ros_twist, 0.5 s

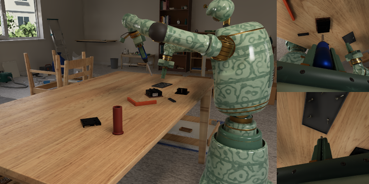R 555 -158 79, 11 24 -96, -90 -40 -20, 2. L 555 173 272, -18 -40 -90, 53 -81 25, 34. Base. Camera -92 1522 427, 44 -87 -25, -89 -45 0

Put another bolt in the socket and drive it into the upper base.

right_twist: {linear: {x: -0.038, y: 0.113, z: 0.039}, angular: {x: 0.09, y: -0.75, z: 1.52}}
right_gripper: {position: 0.003}
left_twist: {linear: {x: 0.019, y: -0.069, z: -0.012}, angular: {x: -0.15, y: 0.06, z: 0.00}}
left_gripper: {position: 0.000}
cmd_vel: {linear: {x: 0.000, y: 0.000}, angular: {z: 0.000}}
